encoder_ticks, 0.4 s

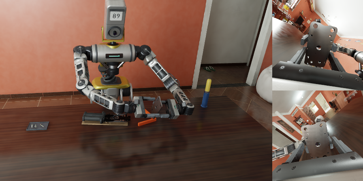R joints 64 0 -65 46 138 -54 -58, 539 172 182, -7 99 -12, 87 0 -48, 94. L joints 40 35 -30 56 142 -85 -65, 526 190 159, 7 -99 12, -87 -1 48, 75. Torso joints 354. Base. Camera 1597 -203 823, -87 22 -44, 22 98 5
2781,2052,1310,2566,3618,1433,1386,94,2508,2449,1701,2684,3664,1078,1304,75,354,0,0,2048

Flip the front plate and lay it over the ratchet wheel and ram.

2781,2050,1311,2562,3618,1431,1385,65,2507,2449,1702,2685,3666,1078,1303,65,355,0,0,2048
